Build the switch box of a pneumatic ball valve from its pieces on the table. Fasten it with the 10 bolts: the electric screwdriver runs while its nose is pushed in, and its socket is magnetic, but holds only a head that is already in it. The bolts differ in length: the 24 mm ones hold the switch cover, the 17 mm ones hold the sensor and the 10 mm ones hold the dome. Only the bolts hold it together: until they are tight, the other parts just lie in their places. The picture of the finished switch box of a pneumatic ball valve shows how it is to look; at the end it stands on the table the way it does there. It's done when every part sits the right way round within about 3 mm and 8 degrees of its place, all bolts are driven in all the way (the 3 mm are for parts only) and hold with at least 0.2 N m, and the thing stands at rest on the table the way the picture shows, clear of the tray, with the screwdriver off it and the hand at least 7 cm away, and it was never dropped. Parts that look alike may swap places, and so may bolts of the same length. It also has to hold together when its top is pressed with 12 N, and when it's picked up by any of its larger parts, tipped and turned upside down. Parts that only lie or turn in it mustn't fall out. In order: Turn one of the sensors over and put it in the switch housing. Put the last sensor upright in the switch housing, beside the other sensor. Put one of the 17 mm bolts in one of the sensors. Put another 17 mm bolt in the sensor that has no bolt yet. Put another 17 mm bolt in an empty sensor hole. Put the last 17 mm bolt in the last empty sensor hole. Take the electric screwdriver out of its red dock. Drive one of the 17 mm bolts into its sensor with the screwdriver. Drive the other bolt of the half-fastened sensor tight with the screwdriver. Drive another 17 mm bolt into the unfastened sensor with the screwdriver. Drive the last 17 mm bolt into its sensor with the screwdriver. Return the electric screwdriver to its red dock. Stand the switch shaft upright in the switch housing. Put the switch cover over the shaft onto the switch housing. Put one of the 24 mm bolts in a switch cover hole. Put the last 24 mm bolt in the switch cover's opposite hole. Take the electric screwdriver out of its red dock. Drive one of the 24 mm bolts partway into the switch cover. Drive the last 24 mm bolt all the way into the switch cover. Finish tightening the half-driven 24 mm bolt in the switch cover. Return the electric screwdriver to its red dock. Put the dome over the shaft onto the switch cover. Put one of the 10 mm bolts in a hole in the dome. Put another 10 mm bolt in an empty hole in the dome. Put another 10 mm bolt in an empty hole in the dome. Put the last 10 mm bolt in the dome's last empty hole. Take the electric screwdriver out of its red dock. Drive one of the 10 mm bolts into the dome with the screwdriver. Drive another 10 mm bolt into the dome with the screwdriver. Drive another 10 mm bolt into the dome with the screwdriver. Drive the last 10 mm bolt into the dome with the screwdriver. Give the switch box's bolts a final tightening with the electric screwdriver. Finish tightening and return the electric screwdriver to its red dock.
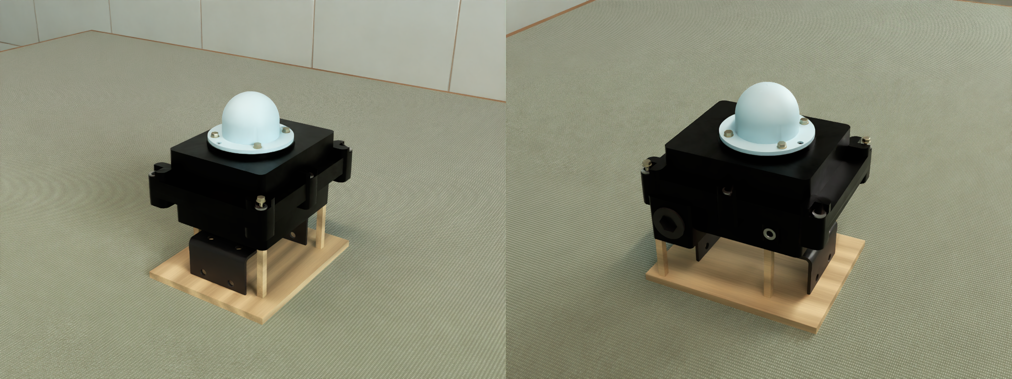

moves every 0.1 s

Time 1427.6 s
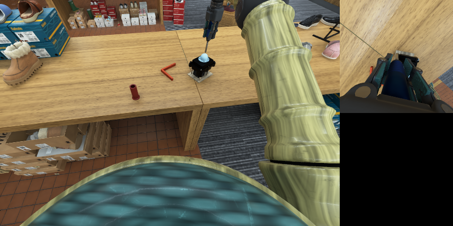C553 R559604482498600500554502416031e556532363

hold
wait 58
R498500499500503500500
R496502497500507500500
R495502496500509500500
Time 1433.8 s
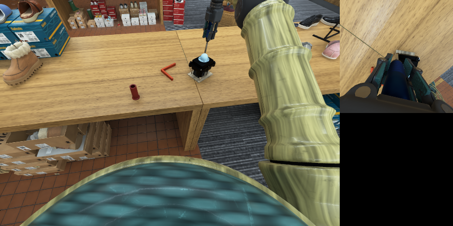C553 R559605482497600500551502414031e556531362

R496501496500509500500
R498500497500506500500
R499499499
hold
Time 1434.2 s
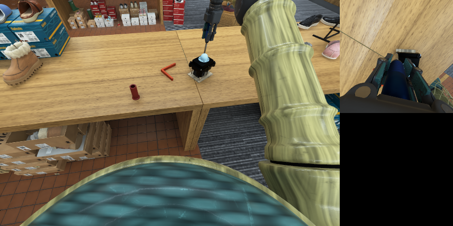C553 R558606481498600500542501409031e555529362

hold
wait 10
R500500499
R500502499
R499503499
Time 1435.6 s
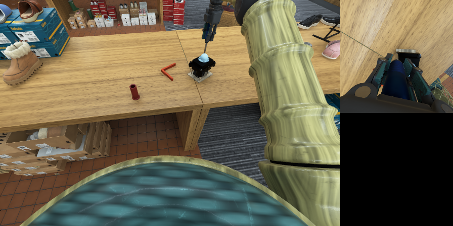C553 R558607481498600500542501409031e555530362

hold
R499500500
hold
hold
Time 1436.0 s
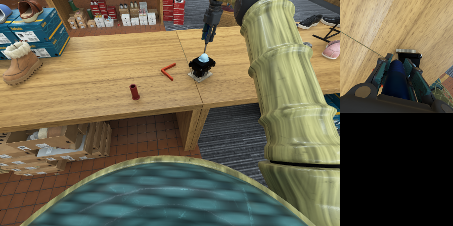C553 R557608481498600500542501409031e554530362

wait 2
R500499499
R500500499
R500500500
R500500500
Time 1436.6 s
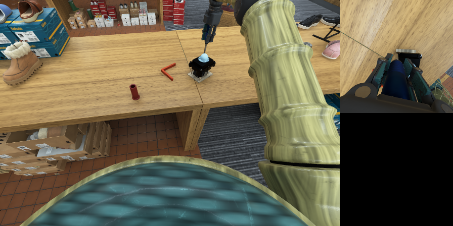C553 R557608481498600500542501409031e554530362

R499501500
hold
R499501499
hold
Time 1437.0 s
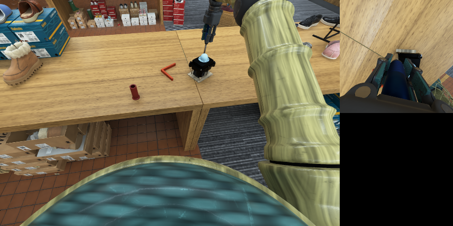C553 R557608481498600501542502409031e554530362

R500501498
R501500499
hold
R501501501
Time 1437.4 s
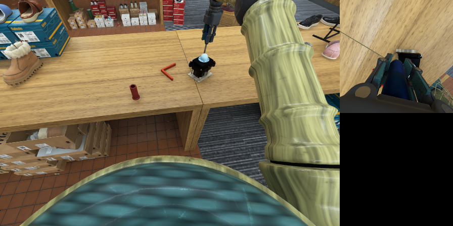C553 R558608481497600501542502409031e555529362

R500500501
R499500502
hold
R499500500
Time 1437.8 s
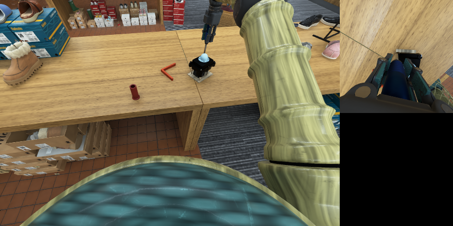C553 R557608481498600500542501409031e555531362

R499500499
hold
R500500499
hold
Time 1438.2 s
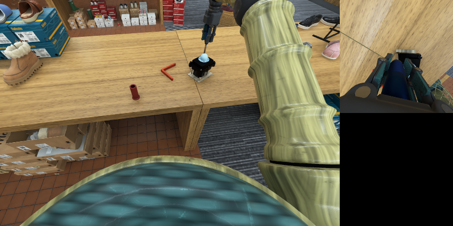C553 R557608481498600501542502409031e554530362

hold
hold
hold
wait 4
R500502500
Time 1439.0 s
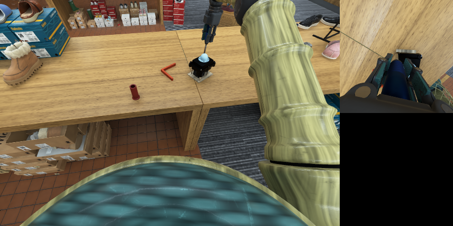C553 R558608481498600501542502409031e554530362

R500504500
R500505500
R500505500
R500505500
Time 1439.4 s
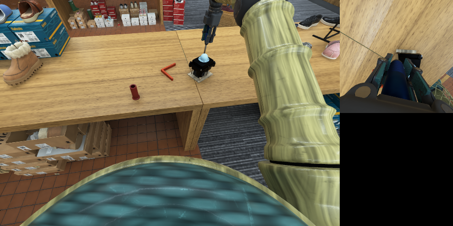C553 R558609481498600501542502409031e555531362

R500505500
R500505499
R500506499
hold
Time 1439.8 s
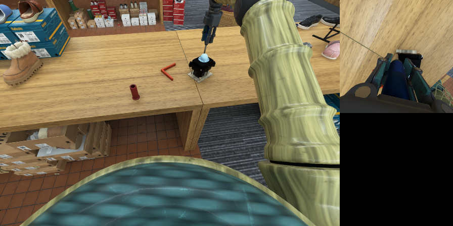C553 R558610481497600501542502409031e555530362

R499506500
hold
hold
R500507500
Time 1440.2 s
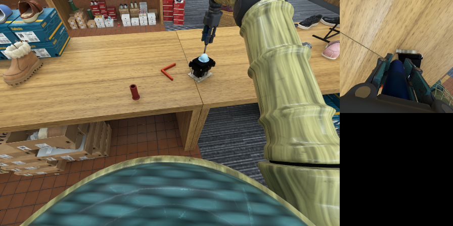C553 R558610481498600501542502409031e555531362

hold
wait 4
R500508500
hold
hold
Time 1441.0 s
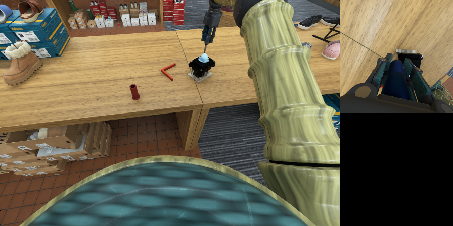C553 R558610481497600501542502409031e555531363

hold
hold
hold
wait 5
R499504499
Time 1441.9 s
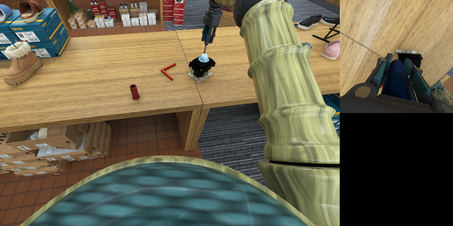C553 R558610481497600501542502409031e555531363

R499498499
R500492500
R501489500
R502483500
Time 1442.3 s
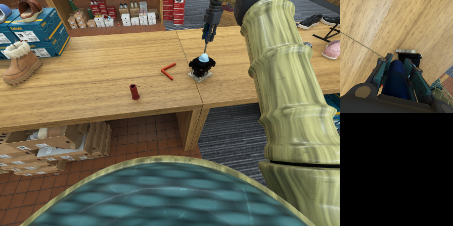C553 R558607481498600500542501409031e555530362

R503479501
R503485501
hold
hold
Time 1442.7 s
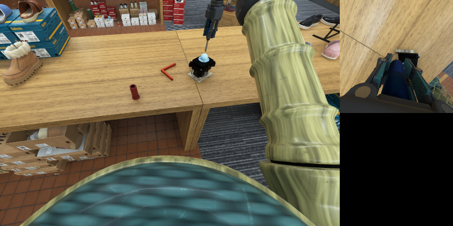C553 R559602482497600500542501409031e555530362

hold
hold
hold
hold
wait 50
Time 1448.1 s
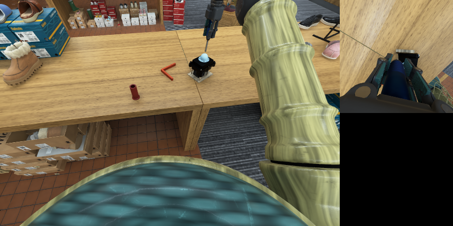C553 R559602482498600500542501409031e555530362

R499499499500504500500
R498502499500510500500
R497504499500515500500
R497505499500517500500
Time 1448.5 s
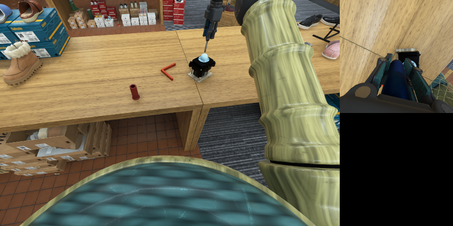C553 R558603481497600501530501404031e554529362

R498504499500516500500
R498504498500511500500
R498505499500506500500
R499505499
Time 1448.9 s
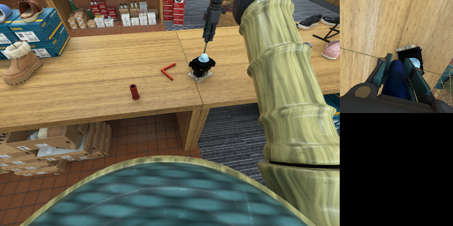C553 R557606481498600501512501401031e553529362

R500503500
hold
hold
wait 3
R500499499
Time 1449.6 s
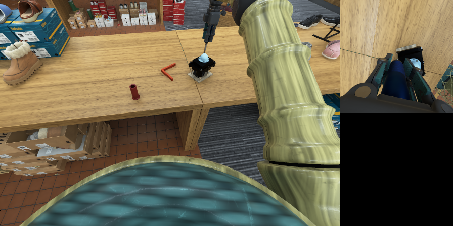C553 R558607481498600501512501401031e553530362

R500500499
R500501499
hold
R499501500
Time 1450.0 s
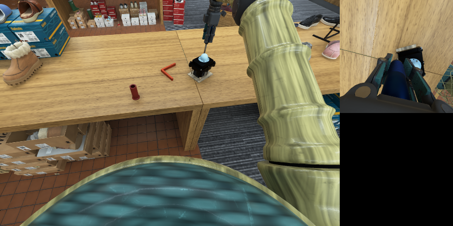C553 R558608481498600501512501401031e553530362

hold
R500501499
hold
R500501500500501500500
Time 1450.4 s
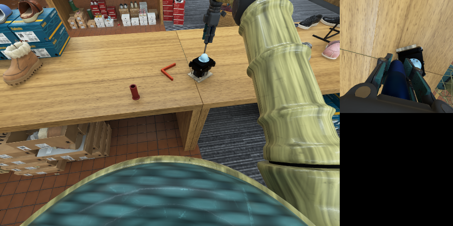C553 R558608481497600501512502401031e553529362

hold
hold
hold
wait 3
R500503500
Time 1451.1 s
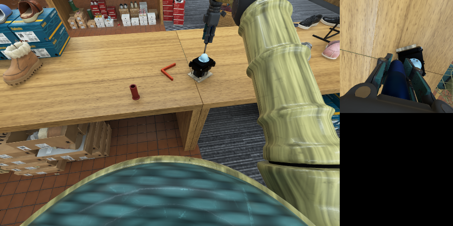C553 R558608481498600501511501401031e553530362

R500504500
R500505500
R500505500
R500505499
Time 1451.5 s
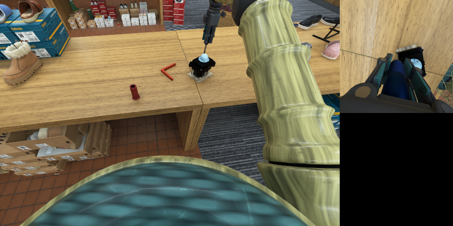C553 R558609481498600501511502401031e553530362

R499505499
R499505500
R500506500
R500506500500500500500
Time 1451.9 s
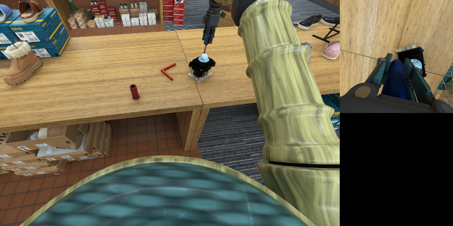C553 R558610481498600501511502401031e553530362

R500506499
hold
R500507500
hold
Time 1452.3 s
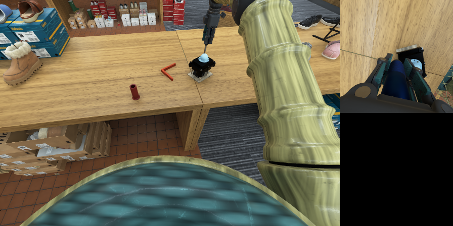C553 R558610481498600502512502401031e553530362

hold
hold
hold
hold
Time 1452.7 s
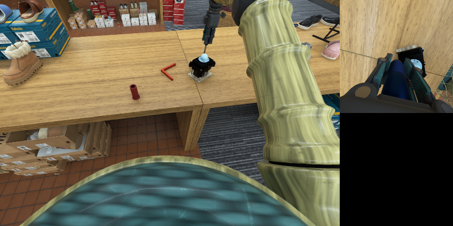C553 R558610481498600502512502401031e553530362

hold
hold
R500503500
R500497500
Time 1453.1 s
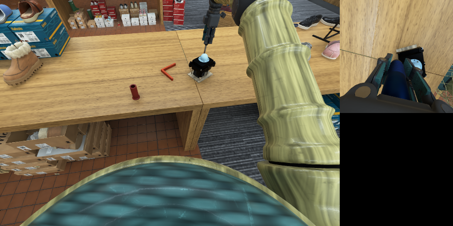C553 R558610481498600502512502401031e553530362

R500492500
R501488500
R503482500
R504481499
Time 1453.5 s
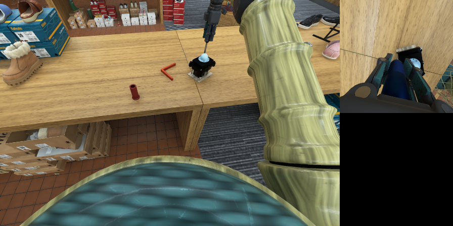C553 R558605481498600501512502401031e553528361

R503488499
R501495500
hold
hold
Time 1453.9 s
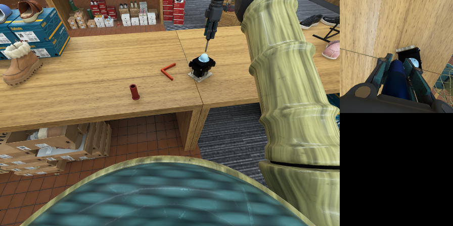C553 R559602481498600502512502401031e554527361

hold
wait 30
R499499500500503500500
R499501500500510500500
R498504499500515500500
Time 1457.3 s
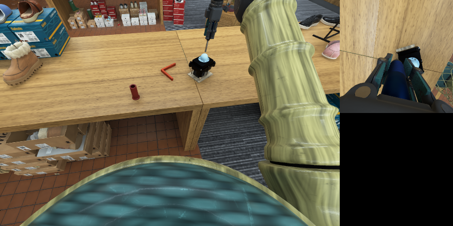C553 R559602481498600502508502400031e553528361

R496505499500517500500
R496504499500516500500
R498504499500512500500
R500505499500507500500
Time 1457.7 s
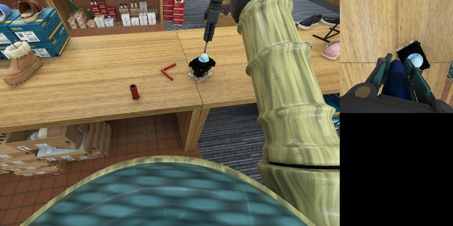C553 R558605481498600502483502401031e551528361

R500505499
R499503499
hold
R499499500
